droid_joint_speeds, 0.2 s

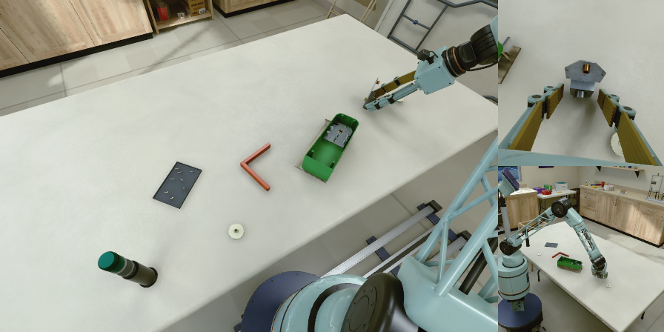R joints 32 47 100 50 49 -132, 797 -257 42, 27 50 -82, 88 -48 0, 80. Torso joints 7. Base. Head 2 57. Camera 50 213 664, 55 2 -84, 4 -100 0

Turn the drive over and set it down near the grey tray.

[0.00, 0.00, 0.00, 0.00, 0.00, 0.00, 0.77, 0.000, 0.000, 0.000, 0.00, 0.00, 0.00]
